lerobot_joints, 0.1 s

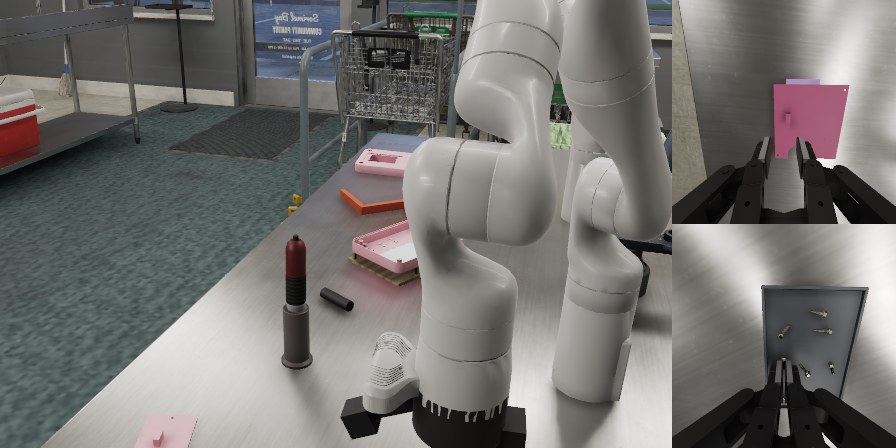R joints -46 41 22 112 -26 33 59, 261 -698 28, -1 0 -100, -43 -90 0, 2. L joints -59 32 19 105 -14 45 79, 193 746 113, -1 1 -100, 10 -100 -1, 28. Camera 152 1186 579, 29 -87 -39, -95 -32 0
{"right_j1.pos": -45.8, "right_j2.pos": 40.6, "right_j3.pos": 22.0, "right_j4.pos": 112.2, "right_j5.pos": -25.7, "right_j6.pos": 32.6, "right_j7.pos": 59.5, "right_grip.pos": 2, "left_j1.pos": -58.7, "left_j2.pos": 31.6, "left_j3.pos": 19.4, "left_j4.pos": 105.2, "left_j5.pos": -13.6, "left_j6.pos": 45.3, "left_j7.pos": 79.3, "left_grip.pos": 33}

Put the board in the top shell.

{"right_j1.pos": -45.8, "right_j2.pos": 40.7, "right_j3.pos": 22.0, "right_j4.pos": 112.1, "right_j5.pos": -25.8, "right_j6.pos": 32.6, "right_j7.pos": 59.4, "right_grip.pos": 0, "left_j1.pos": -59.2, "left_j2.pos": 33.7, "left_j3.pos": 18.3, "left_j4.pos": 106.8, "left_j5.pos": -14.5, "left_j6.pos": 41.8, "left_j7.pos": 80.3, "left_grip.pos": 33}
